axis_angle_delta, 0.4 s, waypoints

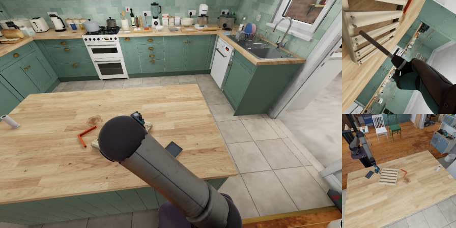R 626 242 199, 84 -49 -22, 48 87 -13, 0, tips 35 64 102, 20 38 67, 6 37 67, -9 33 62, -22 32 59. Base. Camera 23 145 807, 70 -9 -71, -13 -99 0

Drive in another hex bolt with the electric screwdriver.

position: -2.2 1.2 1.0; rotation: -0.54 -0.84 -0.01 6.3; thumb: 0.0 0.1 0.0; index: 0.1 0.8 -1.0; middle: 0.0 1.0 -0.8; ring: -0.1 1.0 -0.9; little: -0.1 0.9 -1.3
base: 0.0 0.0 0.0
